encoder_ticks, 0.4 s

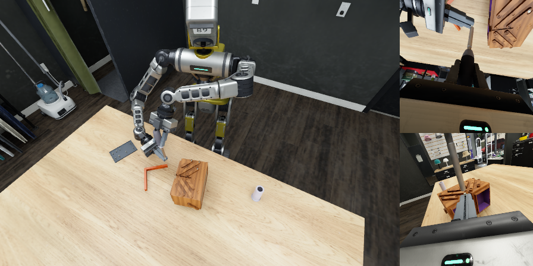R joints 26 37 -38 90 -56 31 -81, 534 -86 175, 50 86 -9, 86 -50 0, 2. L joints 110 4 -100 79 -97 67 -120, 542 -79 326, 51 -18 -84, 33 94 0, 29. Torso joints 426. Base. Camera 969 240 1000, -60 -18 -78, -25 97 -3
2344,2474,1614,3069,1414,2405,1125,2,3299,2097,905,2951,944,2812,679,29,426,0,0,2048

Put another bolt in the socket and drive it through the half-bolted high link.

2361,2490,1602,3091,1405,2391,1159,0,3300,2098,906,2952,944,2812,679,20,426,0,0,2048
